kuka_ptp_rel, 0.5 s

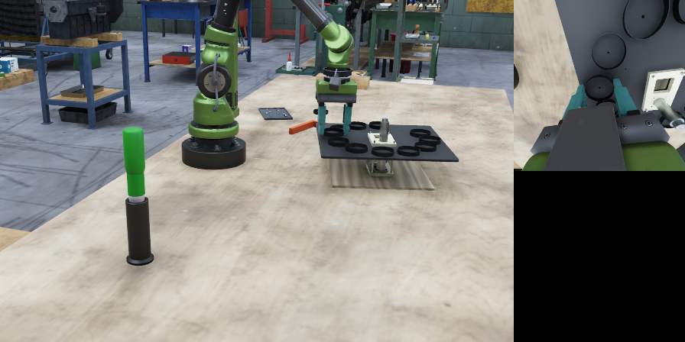R joints -25 9 -21 126 -10 54 -121, 310 32 106, -1 0 -100, 95 31 0, 51. Camera 563 -1418 504, -28 90 -33, 95 30 1

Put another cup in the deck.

PTP_REL {A1 -2.25, A2 0.94, A3 -2.61, A4 0.51, A5 1.71, A6 -1.39, A7 -1.09}
GRIP(64.9)
